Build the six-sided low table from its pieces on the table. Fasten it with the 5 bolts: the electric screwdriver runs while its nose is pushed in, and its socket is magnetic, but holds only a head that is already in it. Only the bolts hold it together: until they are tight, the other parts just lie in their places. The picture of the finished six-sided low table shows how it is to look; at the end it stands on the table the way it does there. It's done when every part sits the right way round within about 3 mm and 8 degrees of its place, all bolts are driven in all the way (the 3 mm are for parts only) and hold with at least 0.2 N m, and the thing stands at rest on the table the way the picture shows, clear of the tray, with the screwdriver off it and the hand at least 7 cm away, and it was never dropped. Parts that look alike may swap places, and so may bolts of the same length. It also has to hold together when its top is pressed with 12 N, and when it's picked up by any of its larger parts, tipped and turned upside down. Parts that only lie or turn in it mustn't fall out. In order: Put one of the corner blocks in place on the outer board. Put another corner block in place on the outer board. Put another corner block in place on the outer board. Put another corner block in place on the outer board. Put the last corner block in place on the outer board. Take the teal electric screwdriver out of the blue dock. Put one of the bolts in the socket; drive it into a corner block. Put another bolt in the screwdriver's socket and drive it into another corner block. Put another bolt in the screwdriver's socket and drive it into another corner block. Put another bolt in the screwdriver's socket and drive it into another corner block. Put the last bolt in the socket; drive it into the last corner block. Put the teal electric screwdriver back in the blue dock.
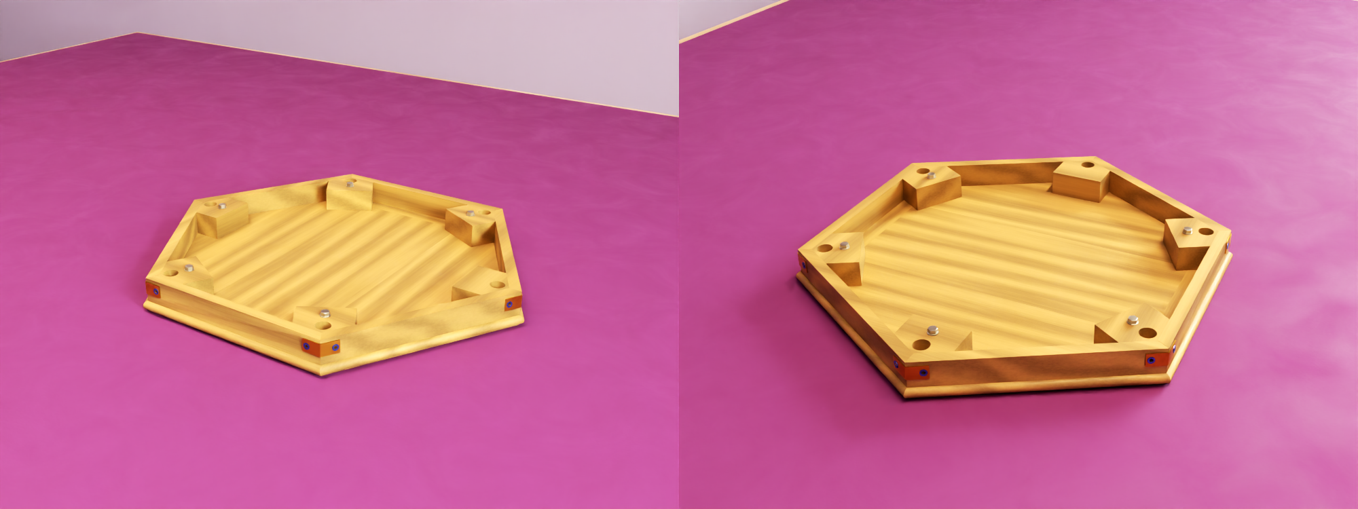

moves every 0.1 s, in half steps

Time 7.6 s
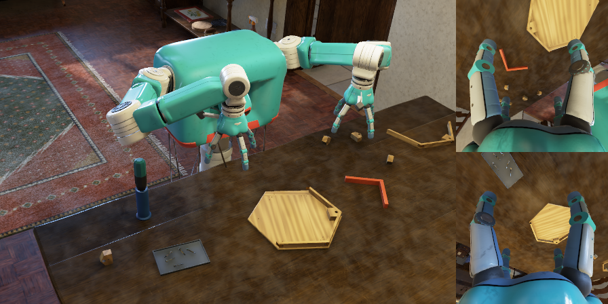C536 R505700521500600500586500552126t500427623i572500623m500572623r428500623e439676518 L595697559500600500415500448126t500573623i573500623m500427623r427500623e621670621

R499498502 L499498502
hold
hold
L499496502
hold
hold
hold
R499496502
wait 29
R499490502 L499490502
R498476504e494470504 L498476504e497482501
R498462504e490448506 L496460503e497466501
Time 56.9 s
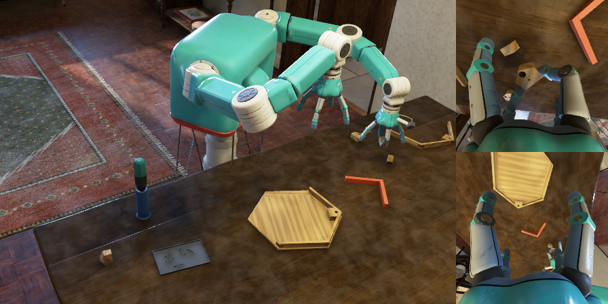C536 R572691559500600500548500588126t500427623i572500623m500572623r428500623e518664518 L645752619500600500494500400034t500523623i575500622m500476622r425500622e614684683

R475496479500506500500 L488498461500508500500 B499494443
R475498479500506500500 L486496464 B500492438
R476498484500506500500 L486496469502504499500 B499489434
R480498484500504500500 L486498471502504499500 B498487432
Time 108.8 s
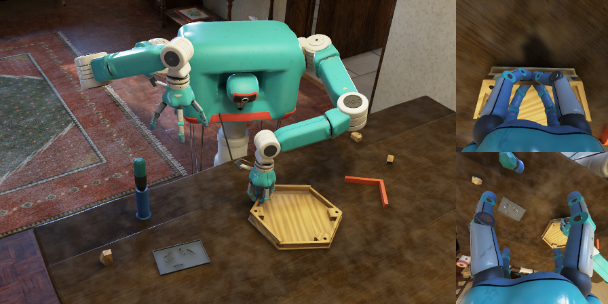C536 R469691539500600500599500516126t500427623i572500623m500572623r428500623e407664566 L532770556497600498466501594006t500508621i510500622m500488621r488500621e600699580

L504498501
L502498500502500500500i484500490r514500492
hold
L500496498502500500500
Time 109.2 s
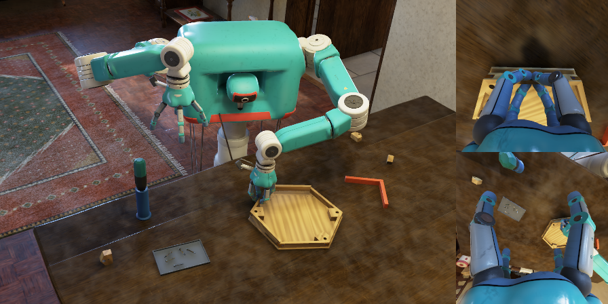C536 R469691539500600500599500516126t500427623i572500623m500572623r428500623e407664566 L532771556496600500466499594004t500508621i509500622m500490621r490500621e600700580

L500494498502500500500
Lt500491494i484500490r514500492
L500496500
hold
hold
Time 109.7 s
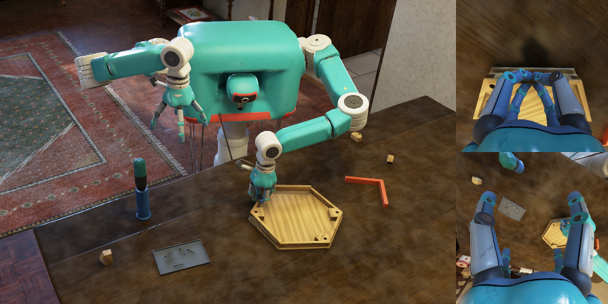C536 R469691539500600500599500516126t500427623i572500623m500572623r428500623e407664566 L532771556496600501466498594004t500508621i509500622m500490621r490500621e600700580

Lt500491495
hold
hold
hold
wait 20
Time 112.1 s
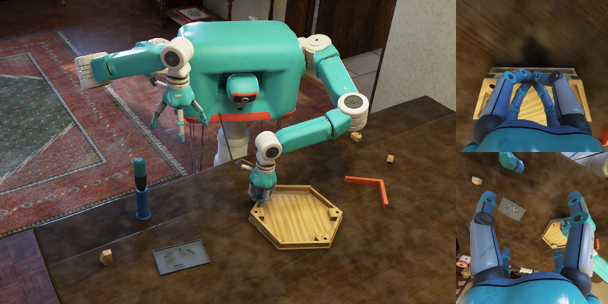C536 R469691539500600500599500516126t500427623i572500623m500572623r428500623e407664566 L532771556496600501466498594004t500507621i509500622m500490621r490500621e600700580

hold
hold
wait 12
L498498502502500502500
L500502502501500504500
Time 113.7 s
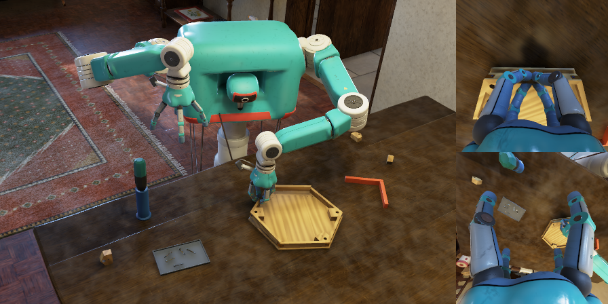C536 R469691539500600500599500516126t500427623i572500623m500572623r428500623e407664566 L532771556495600501466497594004t500507622i509500622m500490621r490500621e600700580

L502504502501500504500
L500502502
L498502502
L498502502
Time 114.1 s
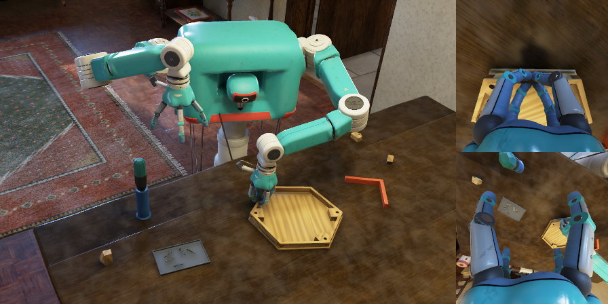C536 R469691539500600500599500516126t500427623i572500623m500572623r428500623e407664566 L532772556494600502466496594004t500508622i509500622m500490621r490500621e601701581

L500502502
L500502502
L498502502500500498500
L498502502
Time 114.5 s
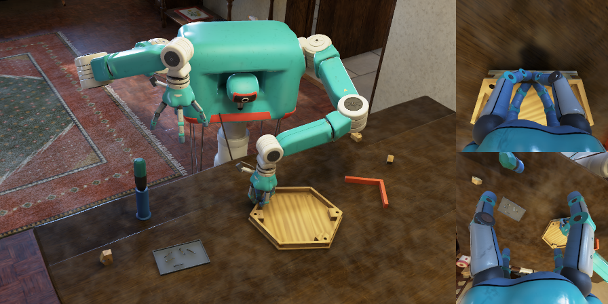C536 R469691539500600500599500516126t500427623i572500623m500572623r428500623e407664566 L532773556494600502466496594004t500508622i509500622m500490621r490500621e600702581

L500500502498500498500
L502500500
hold
L504502501
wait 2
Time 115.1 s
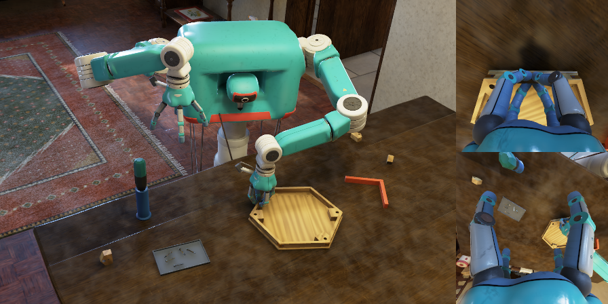C536 R469691539500600500599500516126t500427623i572500623m500572623r428500623e407664566 L532774556495600501466497594004t500508622i509500622m500490621r490500621e600702581

hold
hold
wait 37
L504502501498500498500t500493495i487500491m500511493r511500493
Lt500501499i497500497m500502498r502500498
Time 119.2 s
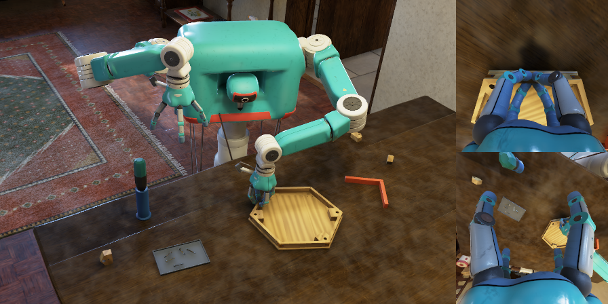C536 R469691539500600500599500516126t500427623i572500623m500572623r428500623e407664566 L532774556496600501466498594004t500508621i509500622m500490621r490500621e600702581

Lt500511501i509500500m500492501r492500501
Lt500514502i513500501m500488502r488500502
Lt500514502i514500502m500487503r487500503
Lt500507501m500492502r492500502
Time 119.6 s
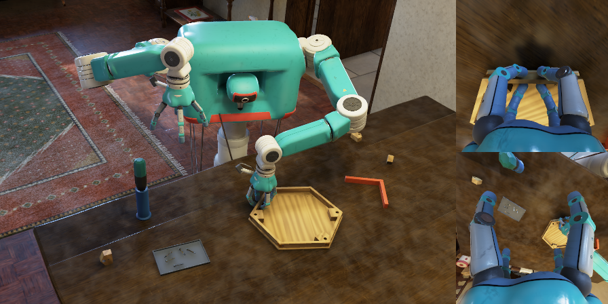C536 R469691539500600500599500516126t500427623i572500623m500572623r428500623e407664566 L532774555496600501466498594028t500522623i520500623m500480623r480500623e600702581

Lt500502500i504500501m500497501r497500501
Lt500499500i500500501
Li499500500
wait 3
L500492502
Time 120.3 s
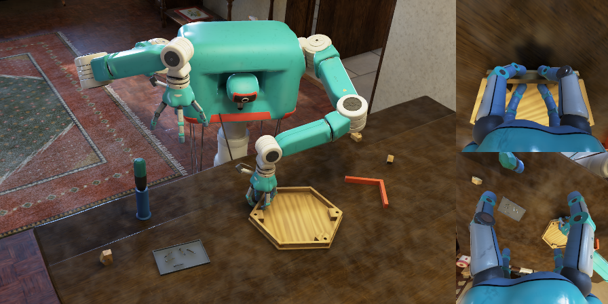C536 R469691539500600500599500516126t500427623i572500623m500572623r428500623e407664566 L532774555496600501466498594030t500522623i522500623m500478623r478500623e600702581

L500484502
L500474502
L500464502
L498458502
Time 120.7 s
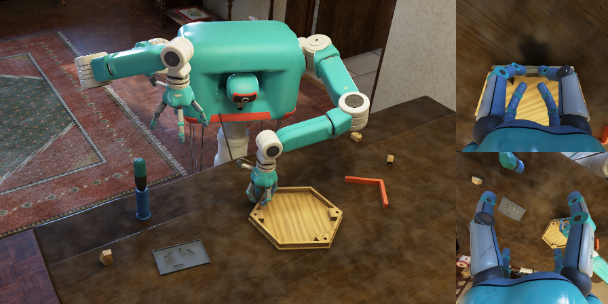C536 R469691539500600500599500516126t500427623i572500623m500572623r428500623e407664566 L532769556496600501466498594030t500522623i522500623m500478623r478500623e600699580

L498454502
L498454500
L500458500
L500470502
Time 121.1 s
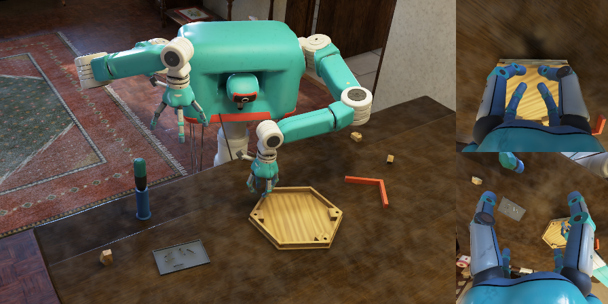C536 R469691539500600500599500516126t500427623i572500623m500572623r428500623e407664566 L532760555496600501466498594030t500522623i522500623m500478623r478500623e601694580

L500484502
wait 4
Lt500501500i501500501m500499500r499500501
Lt500510503i512500503m500490503r488500503
Lt500527505i536500504m500473505r467500504
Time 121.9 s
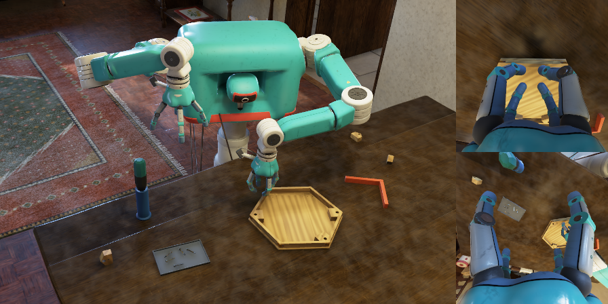C536 R469691539500600500599500516126t500427623i572500623m500572623r428500623e407664566 L532759555496600501466498594034t500524624i524500624m500476624r476500624e601693579

Lt500542502i557500495m500458502r443500495
Lt500540497i558500487m500458497r442500487
Lt500527495i539500486r460500486
Li519500489r480500489
